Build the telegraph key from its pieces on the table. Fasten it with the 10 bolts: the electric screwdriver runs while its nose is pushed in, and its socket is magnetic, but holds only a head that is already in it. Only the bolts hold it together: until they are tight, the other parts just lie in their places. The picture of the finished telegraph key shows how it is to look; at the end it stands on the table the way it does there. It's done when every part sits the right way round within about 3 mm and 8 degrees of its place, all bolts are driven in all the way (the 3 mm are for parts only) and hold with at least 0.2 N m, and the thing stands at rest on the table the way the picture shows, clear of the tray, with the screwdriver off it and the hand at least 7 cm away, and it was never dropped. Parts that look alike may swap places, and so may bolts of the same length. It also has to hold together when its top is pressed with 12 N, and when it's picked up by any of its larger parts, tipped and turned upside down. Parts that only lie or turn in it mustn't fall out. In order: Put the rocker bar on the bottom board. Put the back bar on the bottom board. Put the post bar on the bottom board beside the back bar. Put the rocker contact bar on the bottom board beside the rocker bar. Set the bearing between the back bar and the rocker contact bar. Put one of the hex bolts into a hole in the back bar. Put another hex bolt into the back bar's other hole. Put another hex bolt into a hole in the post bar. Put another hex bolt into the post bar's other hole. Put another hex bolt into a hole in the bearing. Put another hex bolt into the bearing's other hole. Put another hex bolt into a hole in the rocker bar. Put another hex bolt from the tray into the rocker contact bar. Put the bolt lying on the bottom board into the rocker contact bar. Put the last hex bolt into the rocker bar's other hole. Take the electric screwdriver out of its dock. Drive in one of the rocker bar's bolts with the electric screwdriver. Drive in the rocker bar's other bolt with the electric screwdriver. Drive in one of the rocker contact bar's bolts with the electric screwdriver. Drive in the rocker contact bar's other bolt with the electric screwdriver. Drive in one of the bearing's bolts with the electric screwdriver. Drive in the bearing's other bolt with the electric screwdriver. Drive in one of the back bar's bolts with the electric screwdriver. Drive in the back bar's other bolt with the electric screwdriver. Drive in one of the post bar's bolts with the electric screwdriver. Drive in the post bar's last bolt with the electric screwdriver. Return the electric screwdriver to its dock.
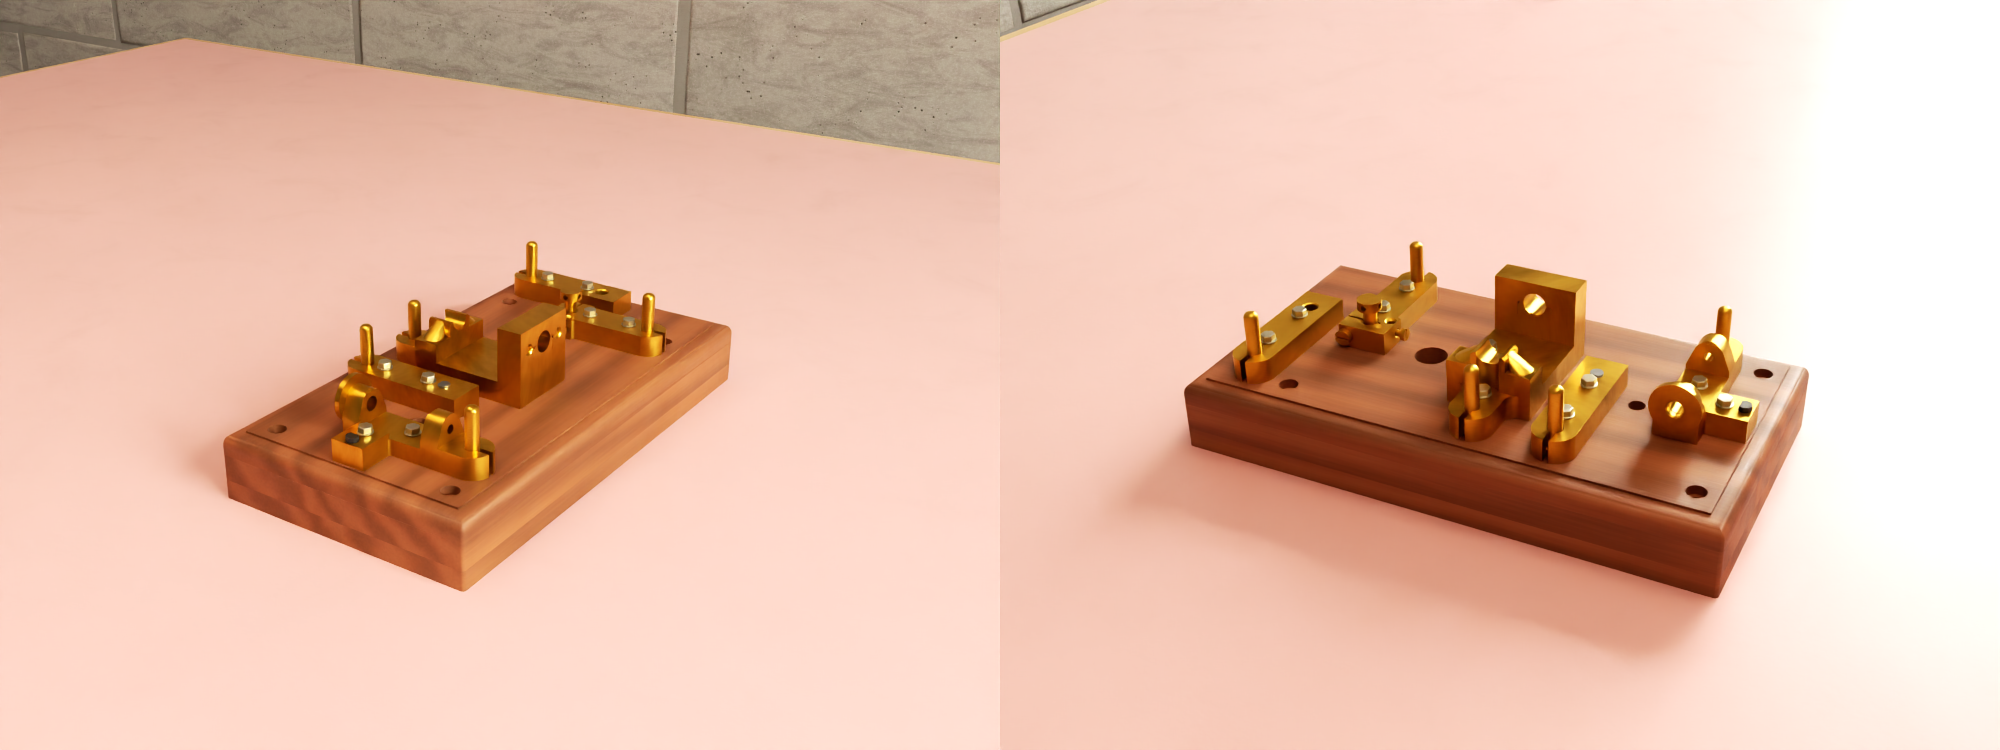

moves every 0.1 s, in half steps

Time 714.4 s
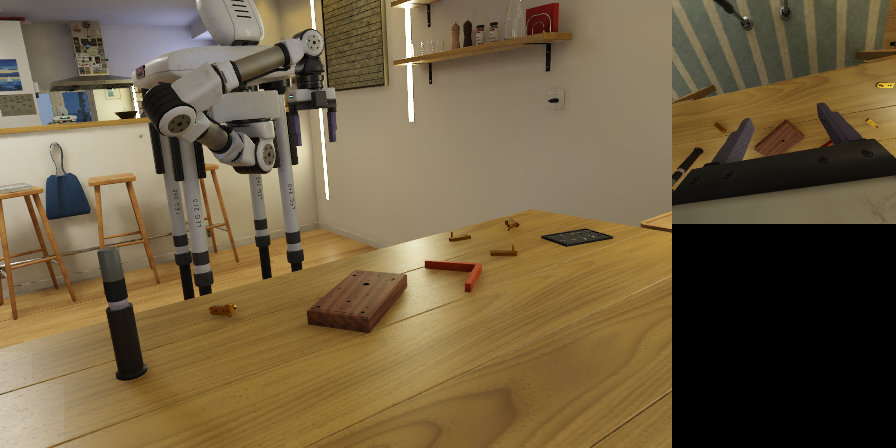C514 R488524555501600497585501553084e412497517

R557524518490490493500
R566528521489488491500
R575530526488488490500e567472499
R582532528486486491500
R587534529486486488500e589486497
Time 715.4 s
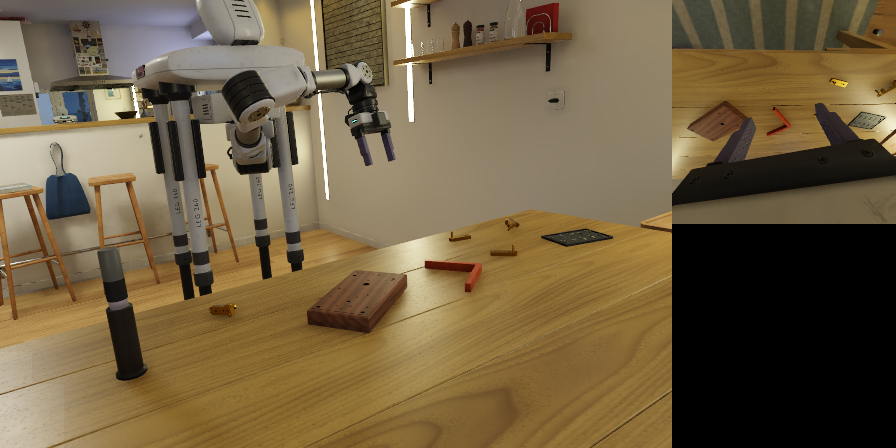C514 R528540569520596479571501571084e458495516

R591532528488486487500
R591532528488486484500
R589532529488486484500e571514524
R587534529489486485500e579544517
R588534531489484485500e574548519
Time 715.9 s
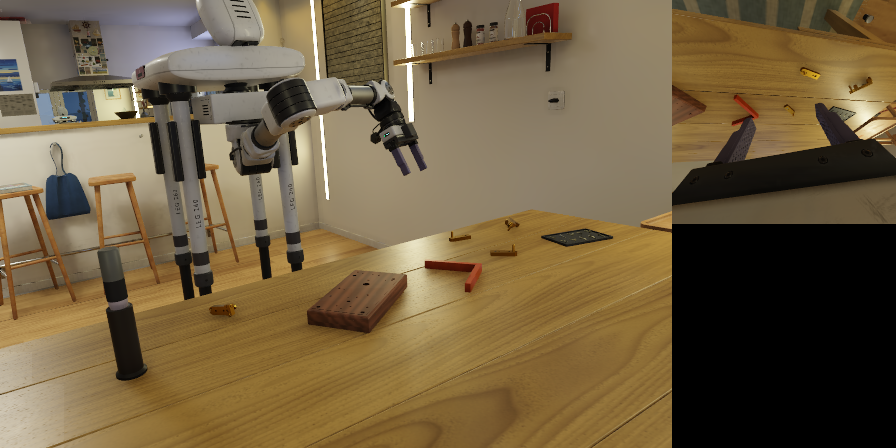C514 R555550577536589471560501580084e480500521

R589534529491484484500
R589536526491486484500
R591536525491486484500
R592538527491486484500
R591536528492486483500
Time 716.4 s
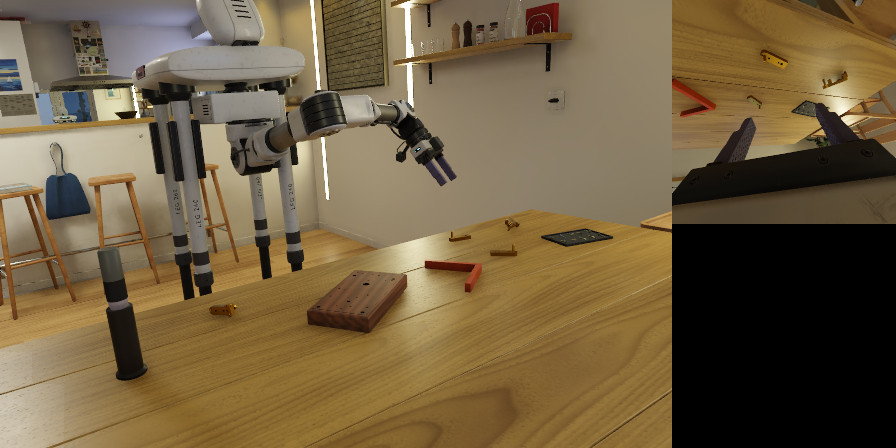C514 R579560585552580470549502587084e496506530

R587536529494486484500e547534530
R585536528494486484500
R587538526492486483500
R587540526492486483500e539522537
R585546525494486484500
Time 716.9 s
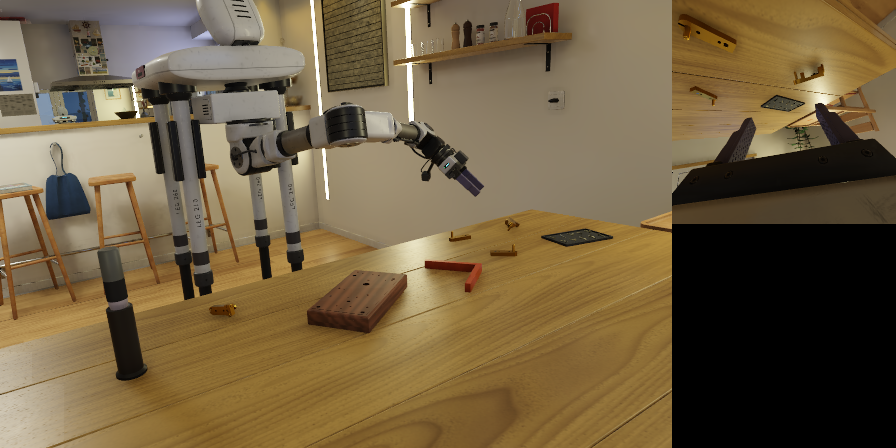C514 R603570593567569472537502593084e508514540

R583548522495486483500
R576546520496486484500
R567544520496488487500
R552542515496492490500
R534540507499494493500
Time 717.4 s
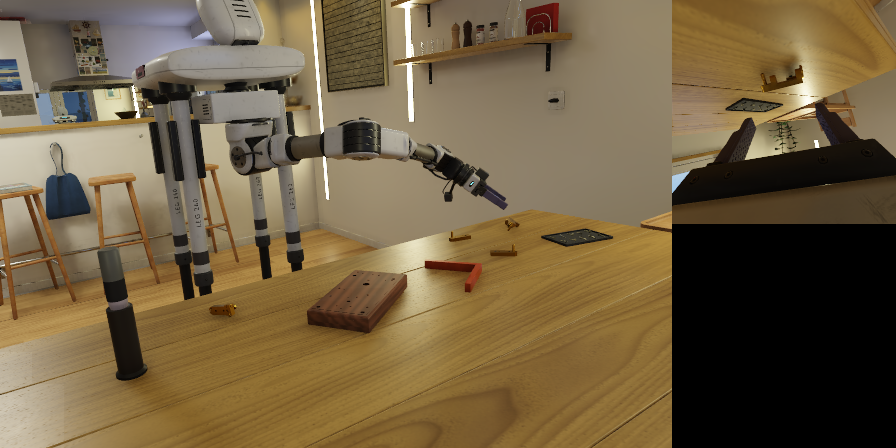C514 R621581598577560477527502596084e516524549

R517532501
R504524499
R500512497
hold
hold
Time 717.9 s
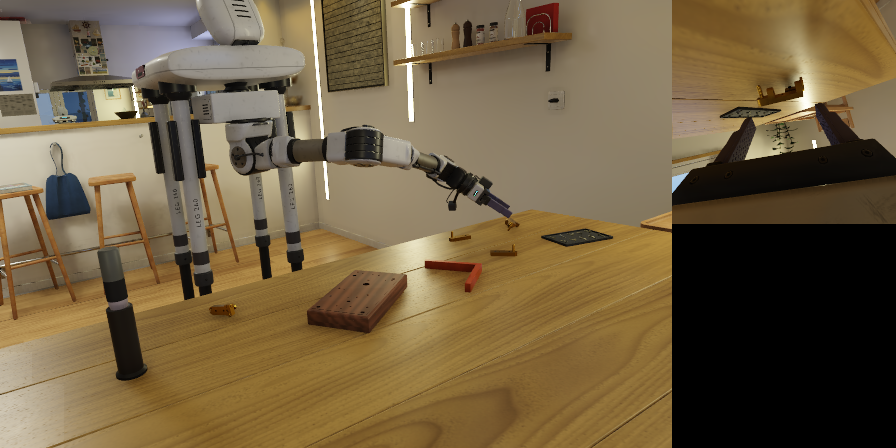C514 R624587599578558478526501597084e517528549

hold
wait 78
R504504499499502499500
R509510498497508497500
R507514496496508498500
R504516499
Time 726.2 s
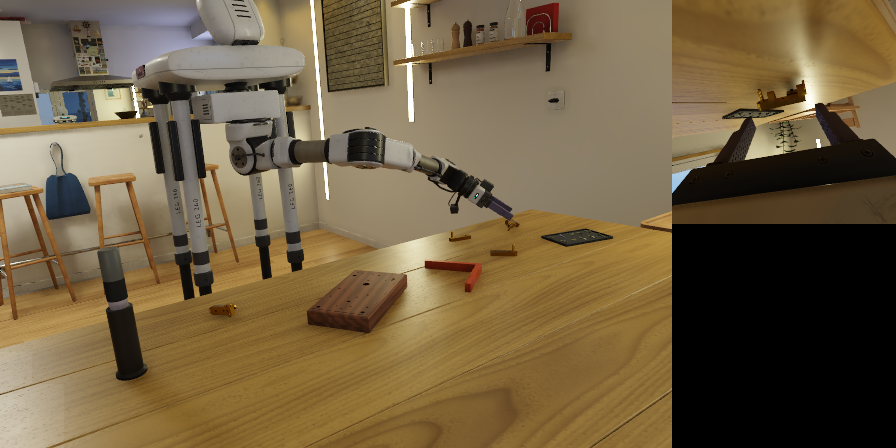C514 R625590598578557474530503595084e518529552

R501520499
R500524500
R500522500
R500516500
R500510500
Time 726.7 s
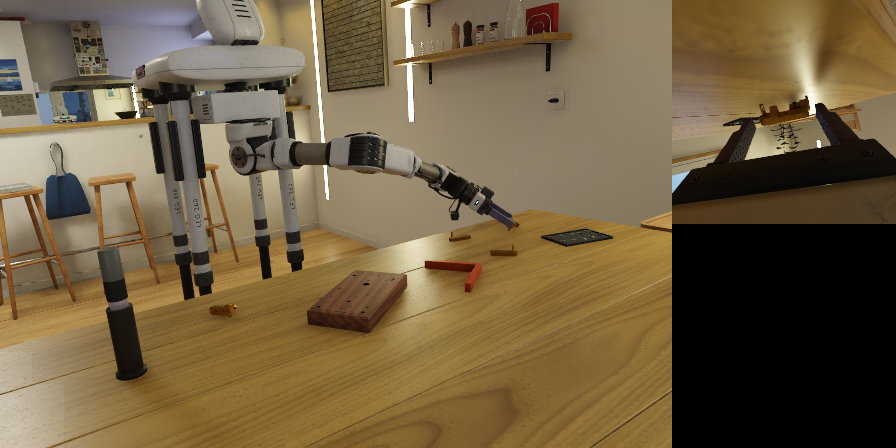C514 R625595598578557474530503595084e519532552

R500508500
hold
R500504500500500500460
R500502500500500500460
R499500501500500500460
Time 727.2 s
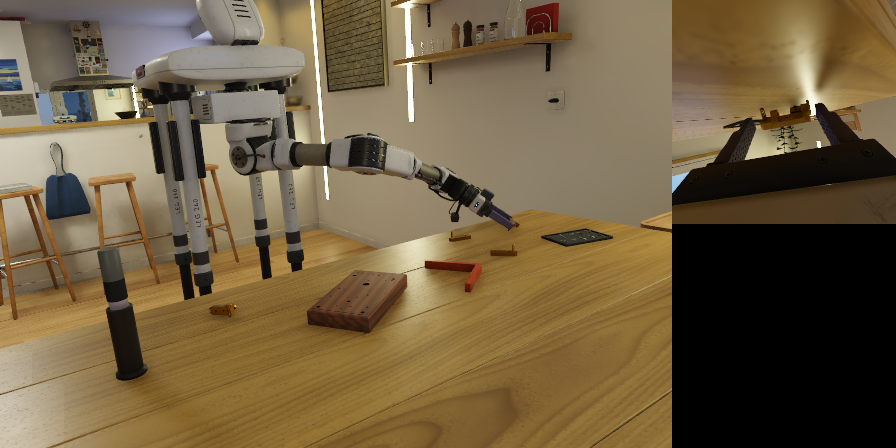C514 R625596598578557474530503595079e519533553

hold
R500500500500500500460
R501500499500500500490
R501500499500500500490
R500500500500500500490
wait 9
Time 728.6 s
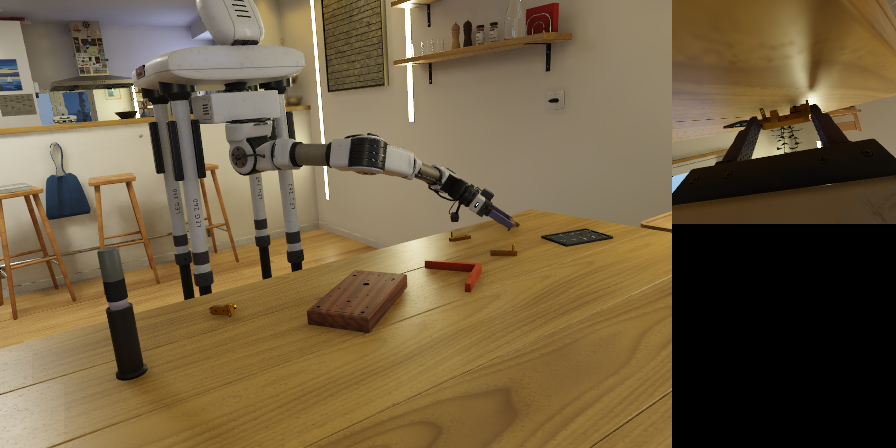C514 R625596598578557474530503595070e519533553

Re504478507
hold
R500500500500500500500
hold
hold
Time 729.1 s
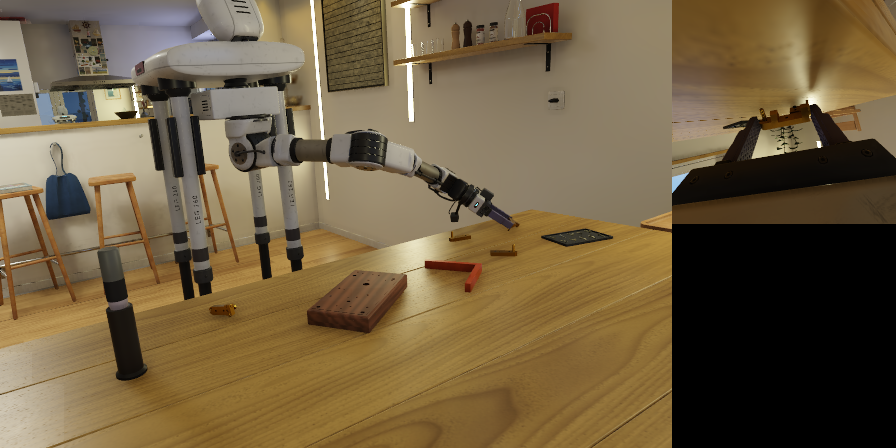C514 R625596598578557474530503595070e519531554

hold
hold
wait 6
R500492500
R500482500501502501500
R500478500507508507500
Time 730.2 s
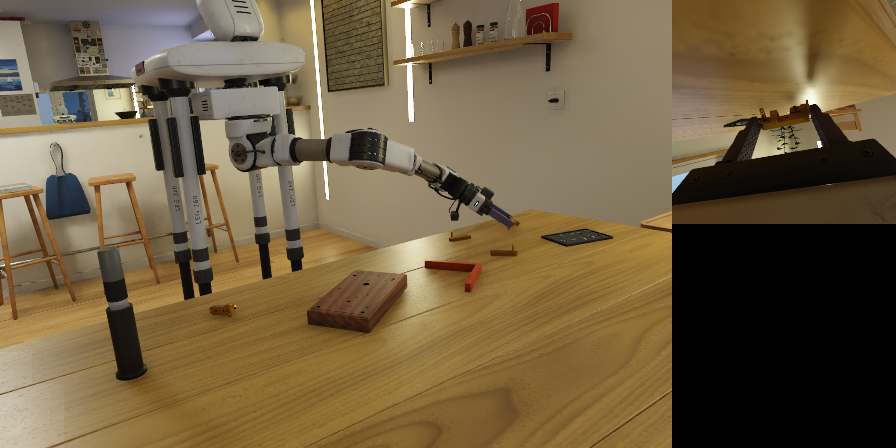C514 R625594598578557474530503595070e519529553

R499480501515514513500
R499484501522520521500
R500488500529524525500
R499492501536528527500
R499496499543530529500
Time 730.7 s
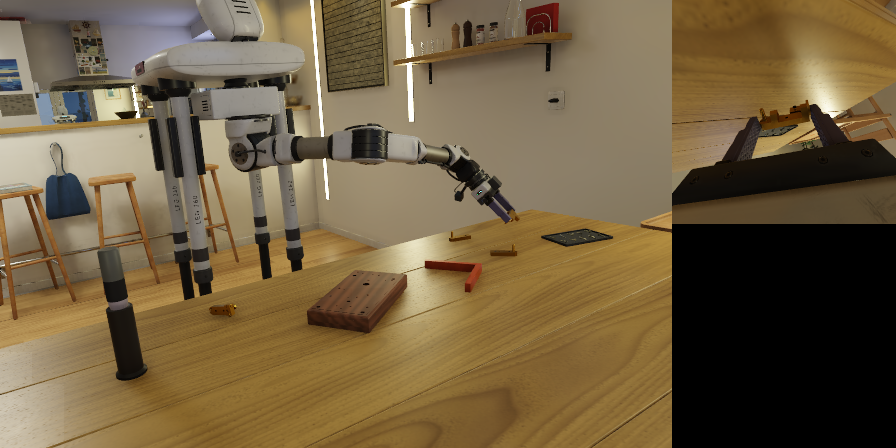C514 R625591598562574475546491588070e521528557

R500498497548530526500
R499498496551528523500
R500498497550526519500
R500500497549522515500
R500502497542518510500
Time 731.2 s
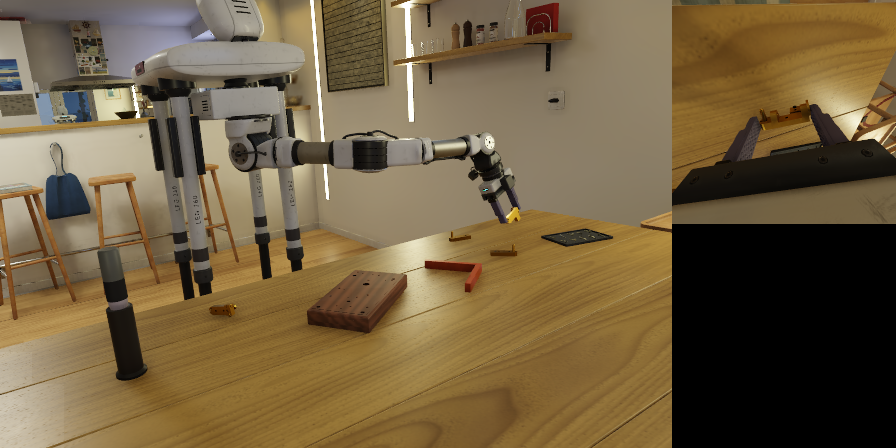C514 R625591597538592504573467560070e521534556

R502502496535514506500
R500504497527510503500
R500506497517506501500
R500506500
R500502500
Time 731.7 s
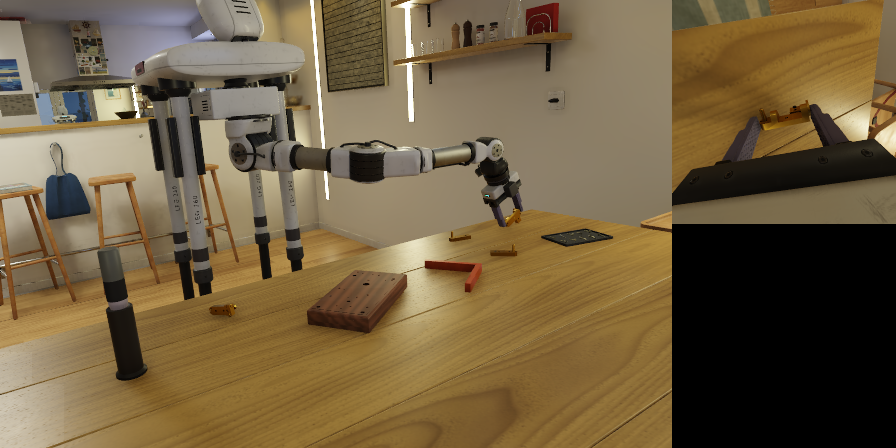C514 R625592597536591521578458546070e519538553

R500500500500500500500
hold
hold
hold
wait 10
R500502500504500502500
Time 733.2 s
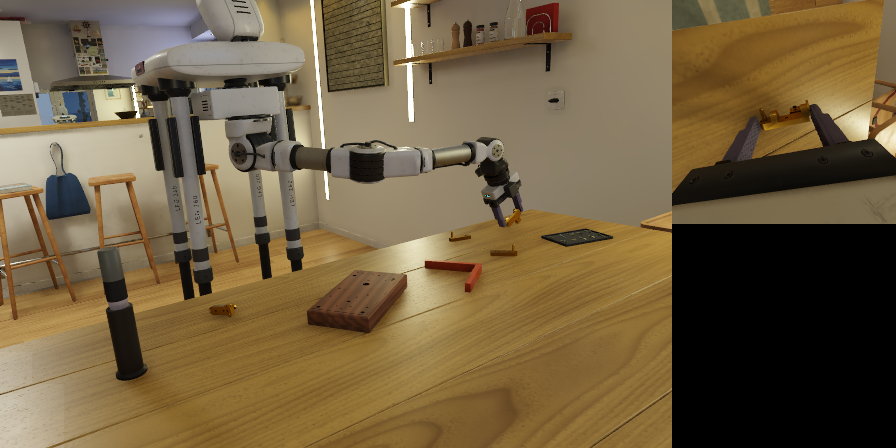C514 R625592597536591521578458546070e519538553

R499504501507498502500
R500506503
R500504500503500500500
R500504500
hold
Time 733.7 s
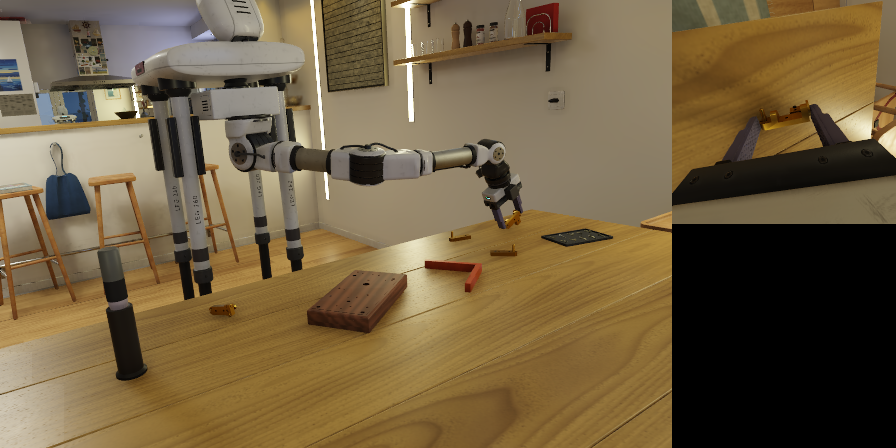C514 R625593597535590525579458545070e519540553

R500502500
R500502500
R500502500
R500502500
hold
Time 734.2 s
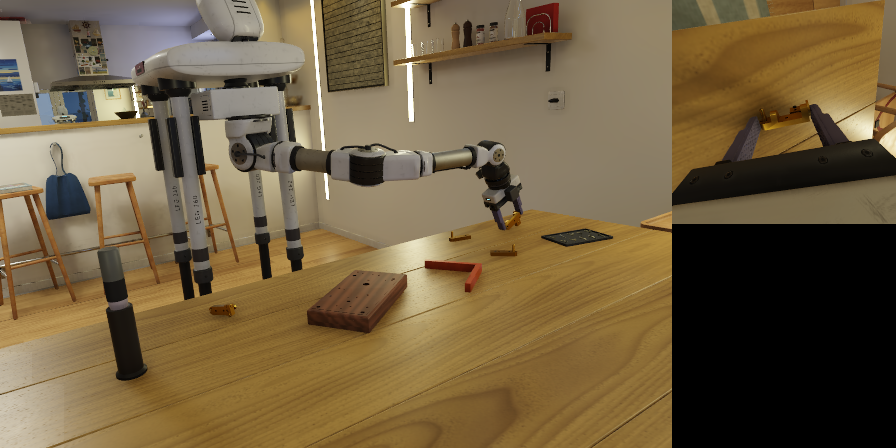C514 R625594597535590525579457545070e519540554

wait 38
R500500500500500500514
R500500500500500500507
hold
hold
hold
hold
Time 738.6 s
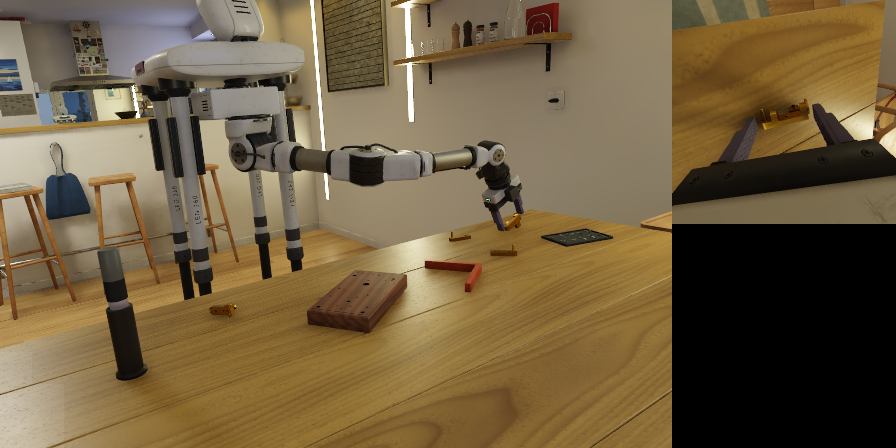C514 R625594597535590525579457545077e519540554

R500496500
R500484500
R500468500
R501456499496502498500
R501452499489506494500
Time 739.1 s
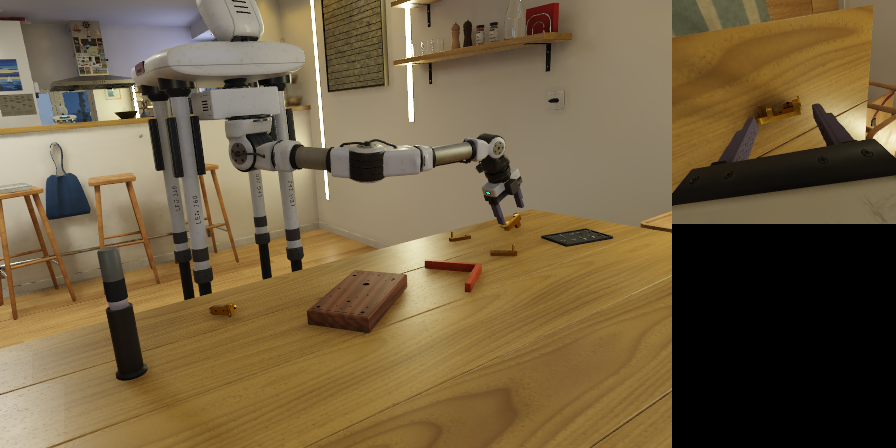C514 R625588597536591523579458545077e519537553

R501460501474512486500
R500474503461520479500
R500488503453524475500
R499498501452526474505
R497502503453524475500
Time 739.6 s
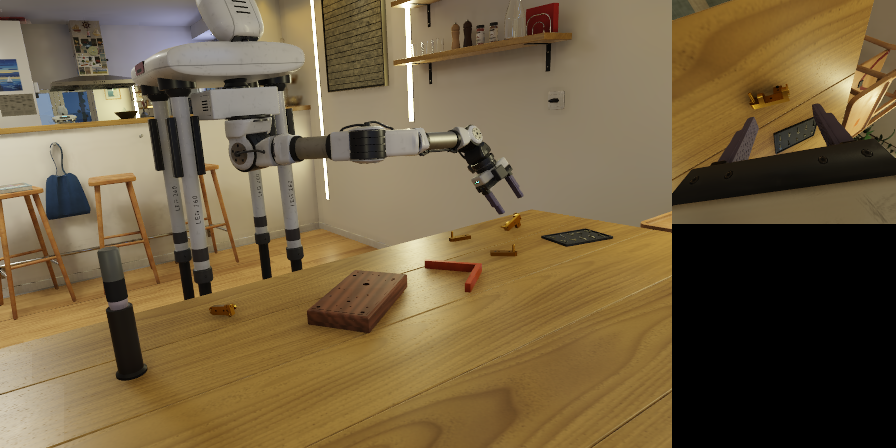C514 R625582597553583484579459546077e520526555

R497502503457522477500
R500504503465518480500
R501506504475514485505
R501510501486508491497
R500512500494502497500
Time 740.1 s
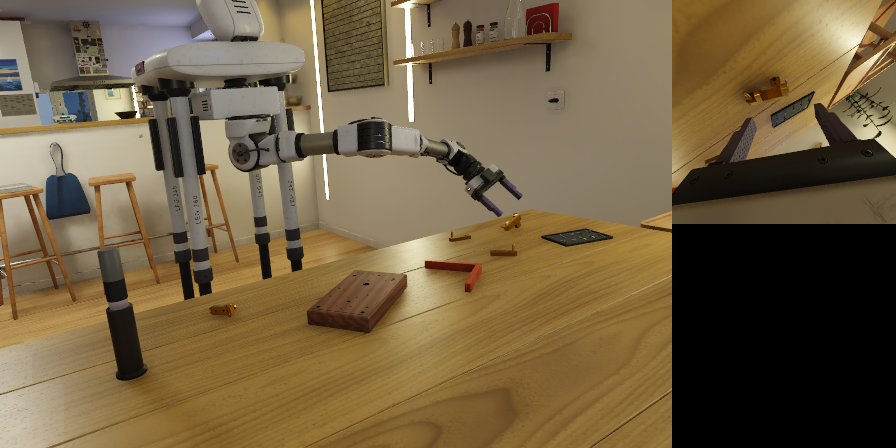C514 R625584598561565454579459546082e524524565

hold
hold
hold
hold
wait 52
R499506501
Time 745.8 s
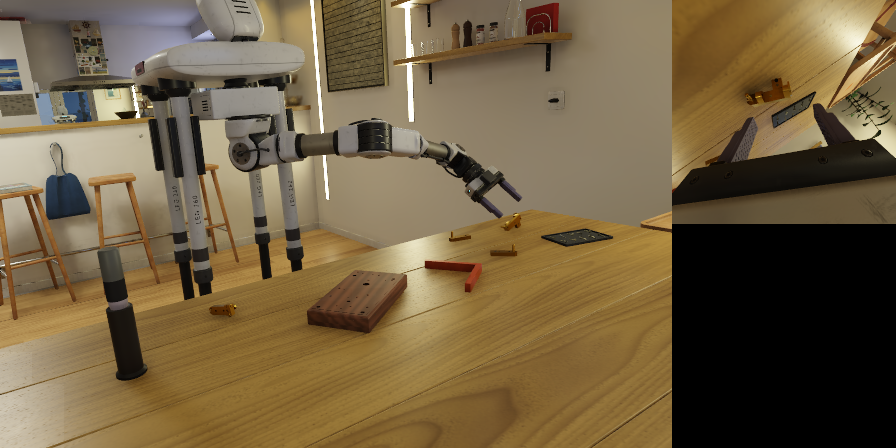C514 R625585598561565454579459546079e524525565

R497520503500498500500
R497532503500496500500
R499532501500496500500
R500524500
R500516500
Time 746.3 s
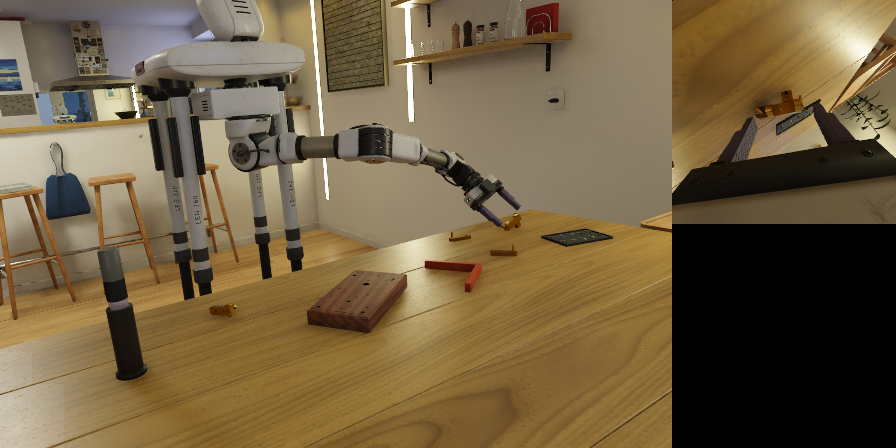C514 R625591598562565455578459548079e524528565

R500512500
R500510500
R500508500
hold
R500502500500500500460
R500502500500500500460
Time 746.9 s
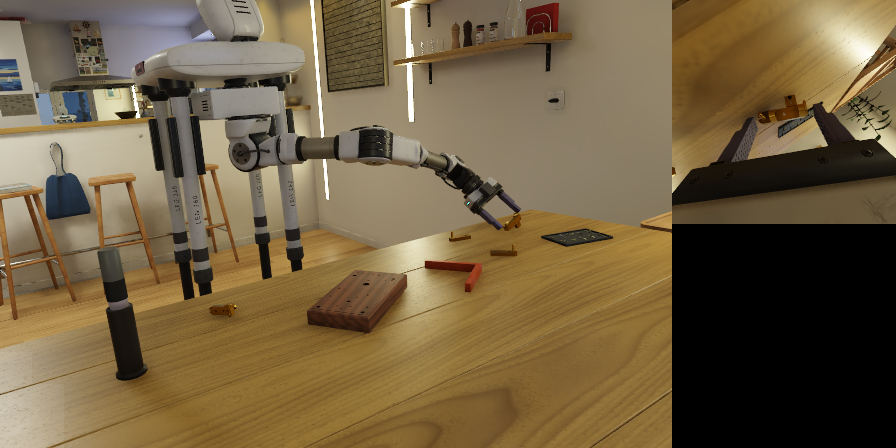C514 R625593598562565455578459548079e525529565

R500502500500500500460
hold
R500500500500500500460
R500500500500500500490
R500500500500500500490
R500500500500500500490
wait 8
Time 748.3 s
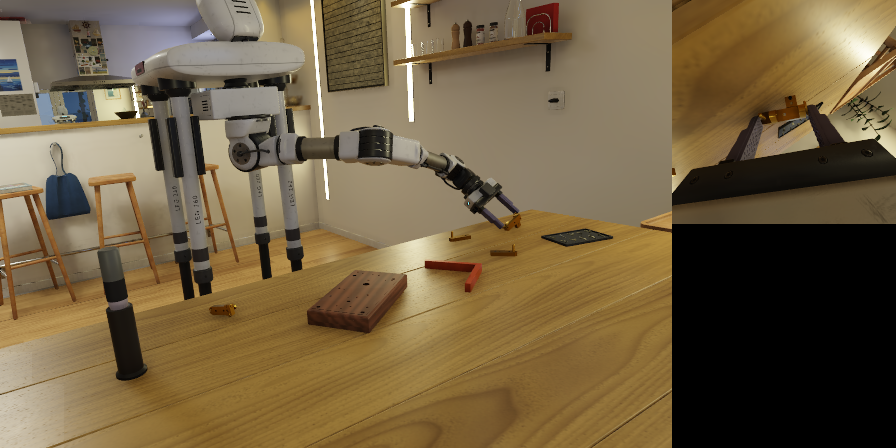C514 R625594598562565455578459548064e525529565

Re502478509
hold
hold
hold
hold
hold
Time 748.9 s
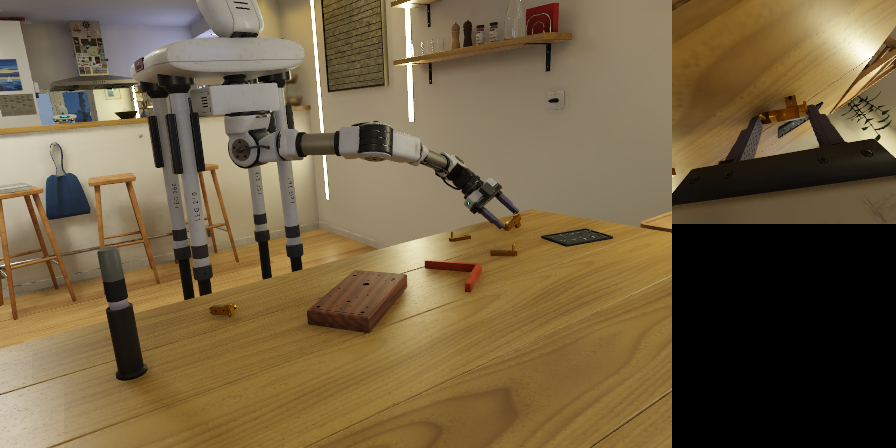C514 R625594598562565455578459548064e525526566

hold
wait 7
R500492500
R500482500
R497466497500502500500
R490456493500506500500
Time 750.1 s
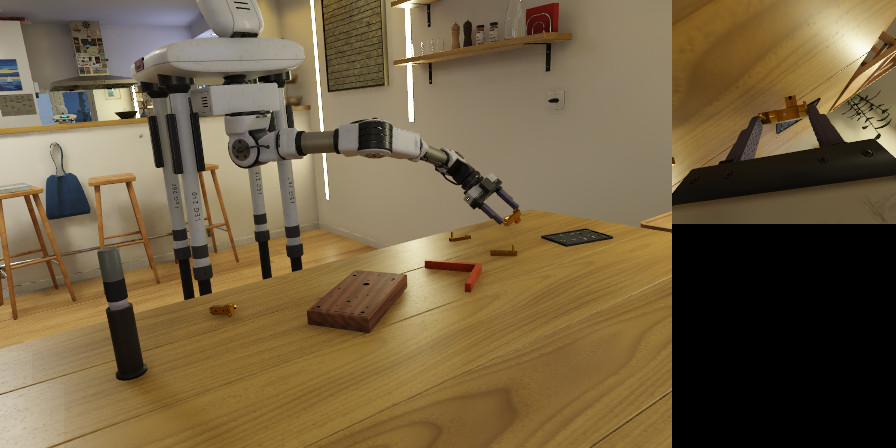C514 R624589598561565455578459547064e525524566

R480454478504516504500
R466458458509530510500
R452464439515542511500
R438472429518550511500
R431480422521556511500
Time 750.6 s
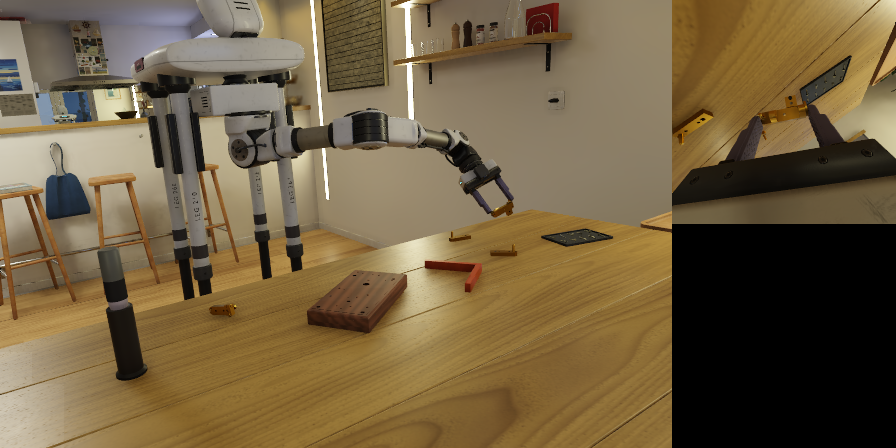C514 R612579584538576447592463512064e522518559

R430484423522558509500
R430490423524558505500
R429492426524560502500
R432492426524560500500
R434494428524560497500
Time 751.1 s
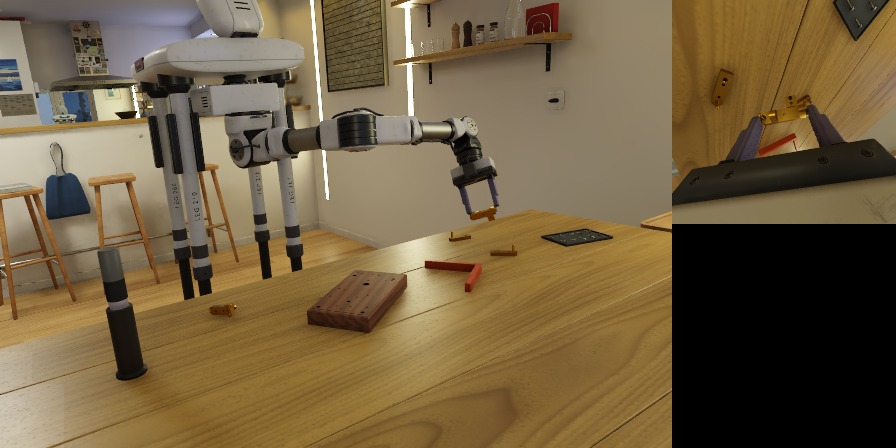C514 R593576564508588453584469455064e513518545

R432496426524560494500e448518431
R432496424523558490500e438502429
R434498422520558487500e429488432
R434500422519558485500
R435502424518558484500
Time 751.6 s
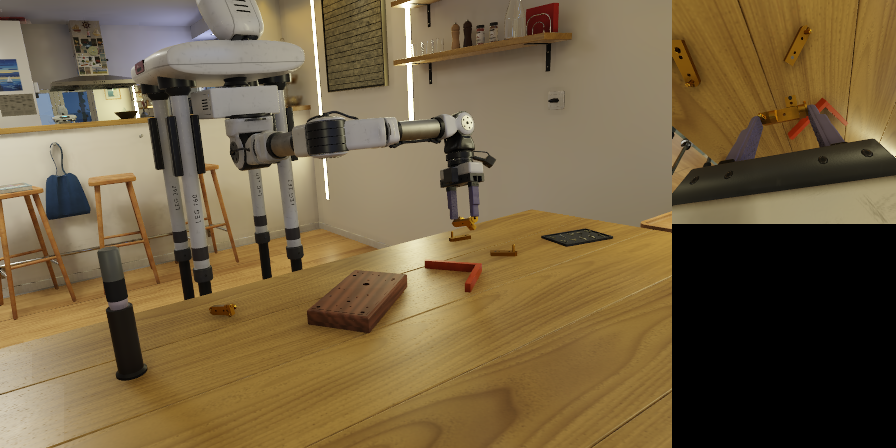C514 R577576545498595470548474416064e495519526

R435502421515558481500
R434500422511560479500
R431500425509560478500
R429500426508558476500
R428500425505558476500e395522463
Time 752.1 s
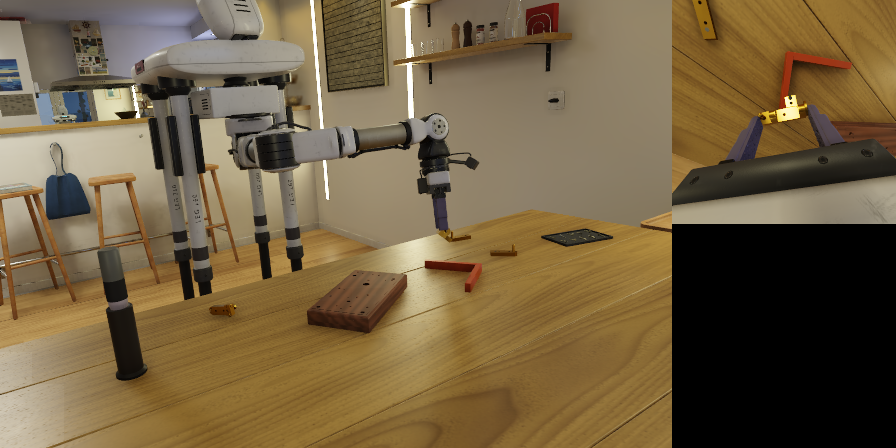C514 R556577522506598480485481403064e469522511

R434498425501560477500
R438498424497560476500
R438498424494558476500
R434492428492558477500
R435494429490560480500
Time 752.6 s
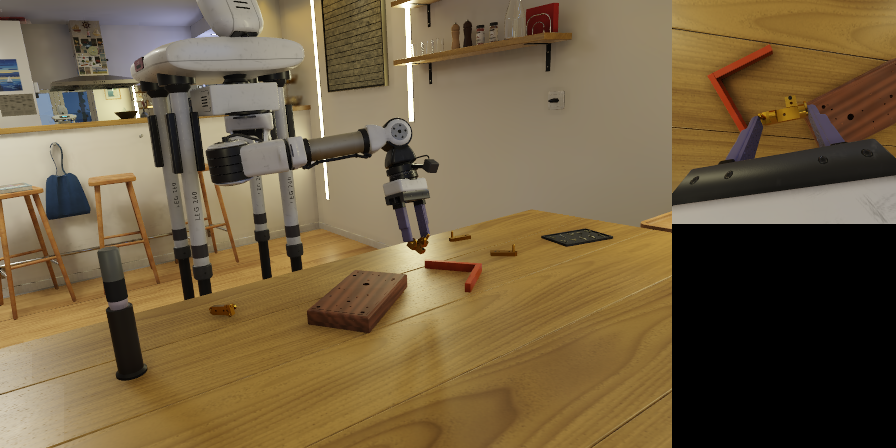C514 R538575502514594470432488428064e443527506

R439498428485560481500
R441504427484560482500e448516502
R437506428482560484500
R432504429479560486500
R431500431478560488500
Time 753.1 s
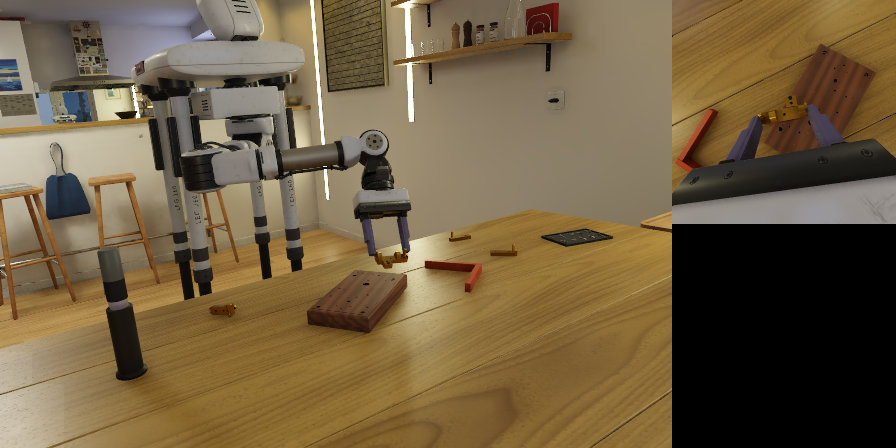C514 R521577482505586449403493478064e429530506

R435506432478560491500
R438512429478560493500
R442514434476556498500e507496499
R445512437479552501500e516472496
R454514447482544501500e521460497
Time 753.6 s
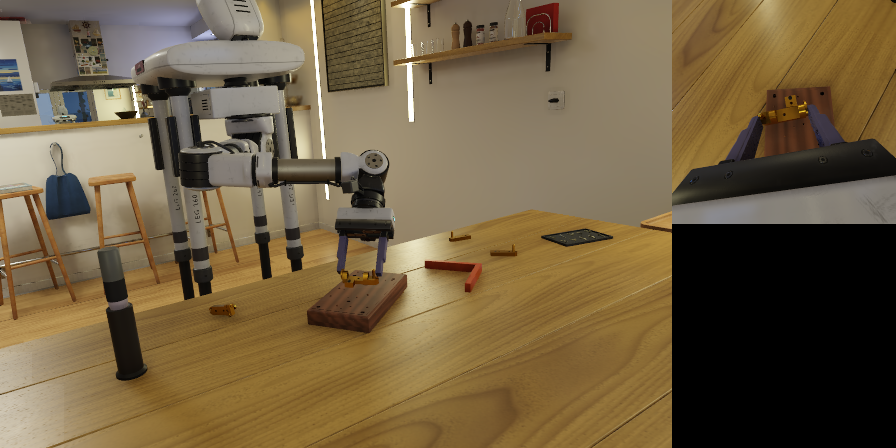C514 R505579464478574436405498531064e428528507

R466520460487534501500
R480526478493520501500e516500499
R493524493
R499514499
hold
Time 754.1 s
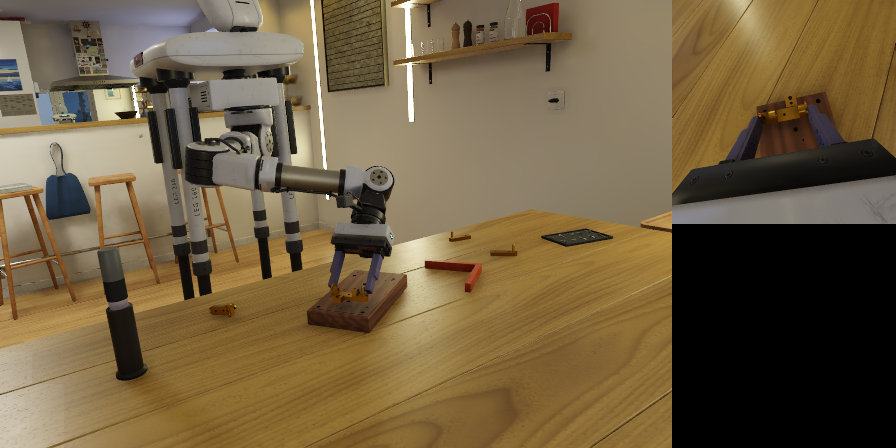C514 R501585460470571436410500543064e431527506

hold
hold
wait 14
R500500500499500501500
R503502500
R504504499499500501500
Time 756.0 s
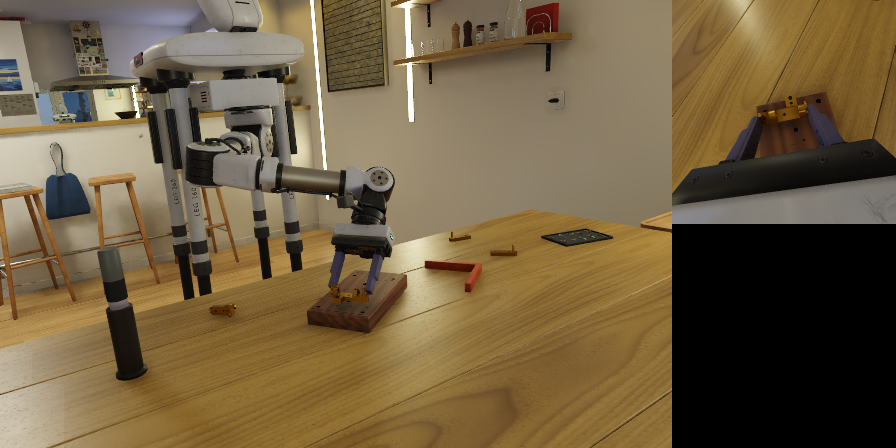C514 R501585460469571436409499543064e431527506

R501506499
R500508500
R500508500
R500506500
R500506500
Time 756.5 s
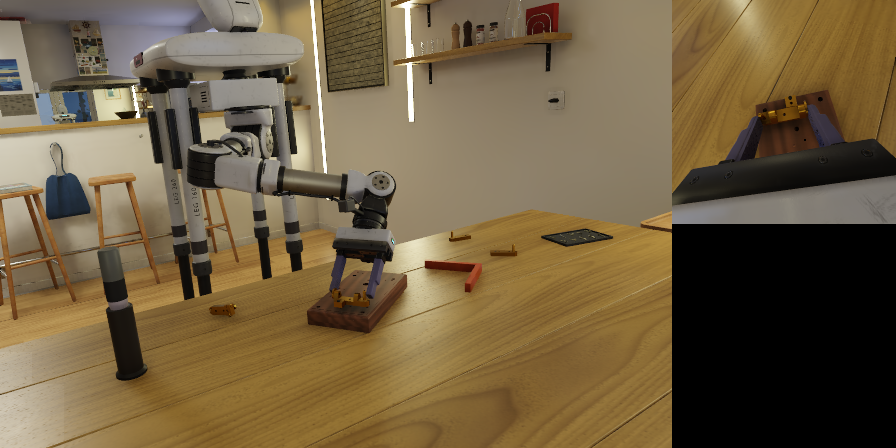C514 R502587460469570436410499543064e432528506

R500506500
R500504500
R501502501
R501502501
R500504500
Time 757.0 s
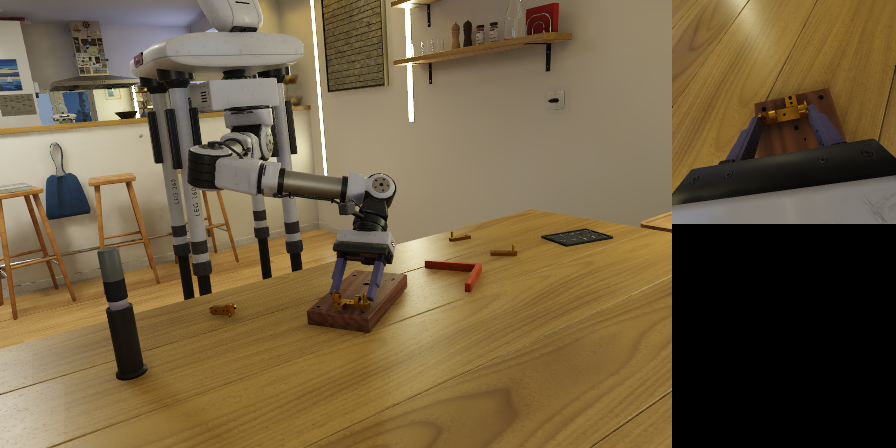C514 R502588460469570436410499543064e432528506

hold
R500502500
R500504500
hold
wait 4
Re500510500
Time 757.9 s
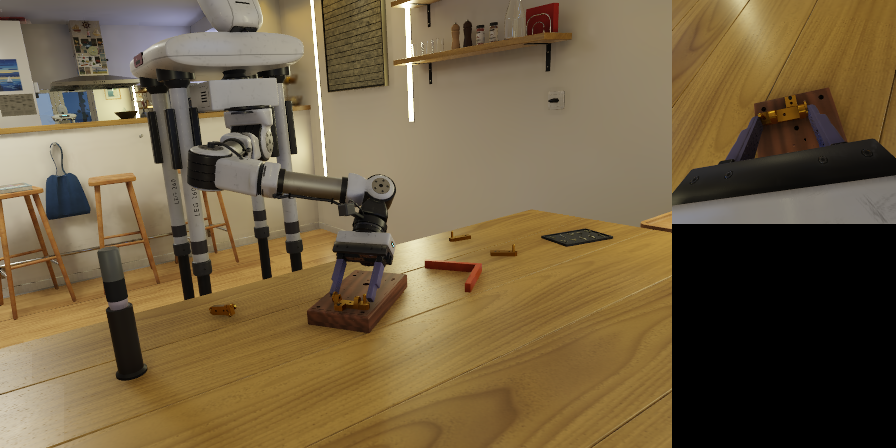C514 R502589460469570435410500543064e432529506

hold
hold
hold
hold
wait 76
R500502500e503490500
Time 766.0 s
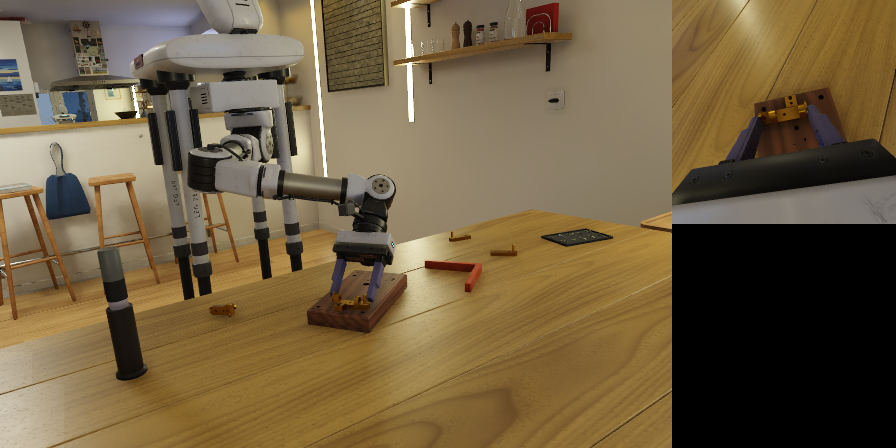C514 R502589460469570435410500543064e432530506

R499502501501500501514
R499502501500500500507
hold
hold
hold
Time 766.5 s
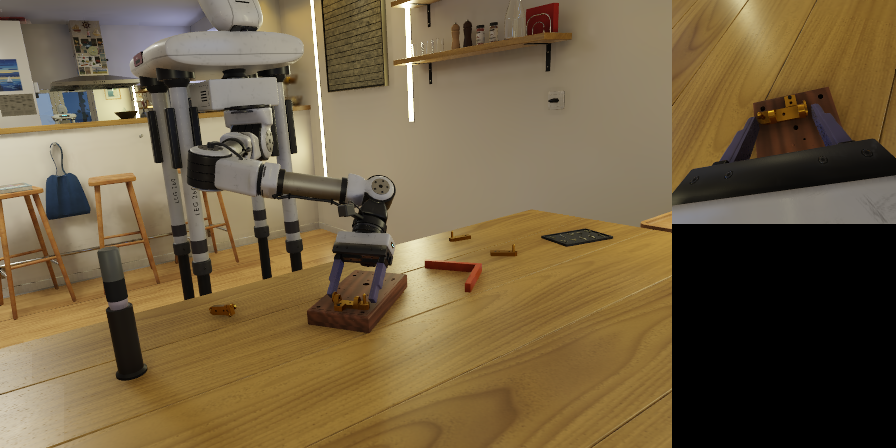C514 R501589460469570435410500543074e432529506

hold
R501494499
R500482500
R499468501503498500500
R496456501504492499500
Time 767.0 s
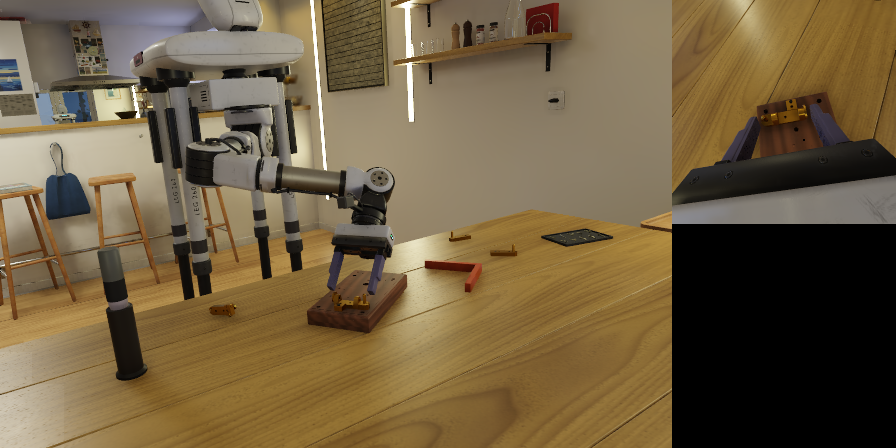C514 R501584460470571436409499541071e431527506

R489456502510482496500
R476464506519468497500
R464474508524456497500
R458480511530450497500
R457484512533446500460
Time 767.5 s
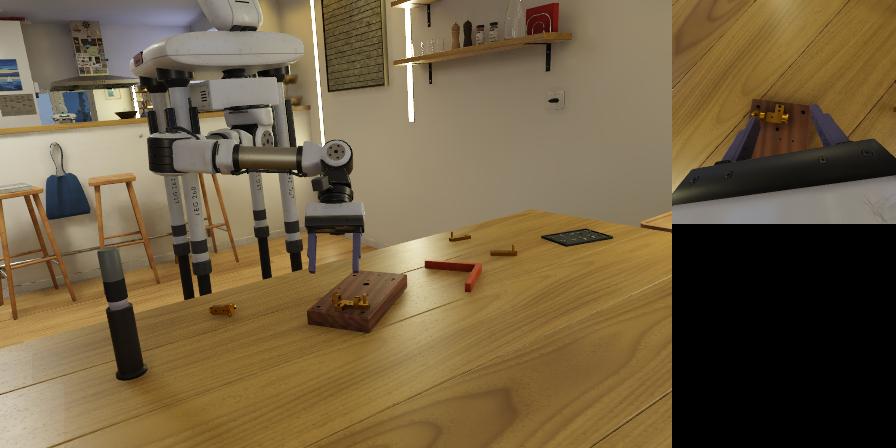C514 R493576462494584446400497506071e411520511

R457488512532444503460
R457490512532444506460
R457492512532444511500
R456496514530444515460
R454498515529446517466
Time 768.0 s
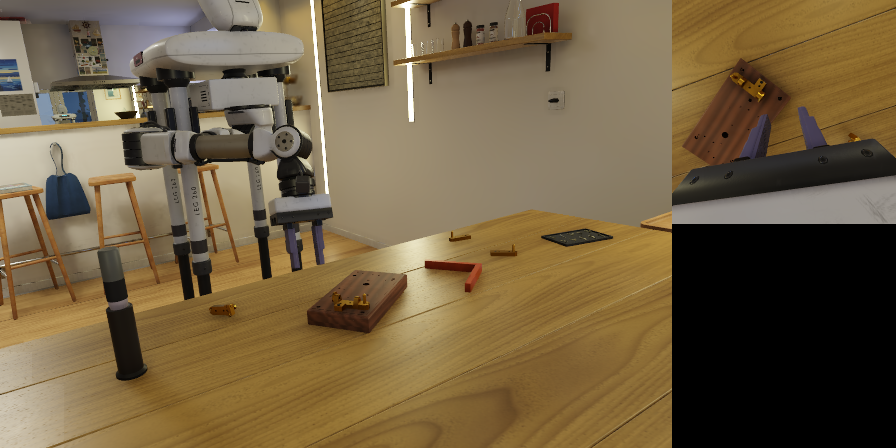C514 R483574465507595471409494458039e395517518

R454498515526446519500
R454500515524444524500
R456502514522444526500
R456502514520444528500e513490496
R457504515517446530500
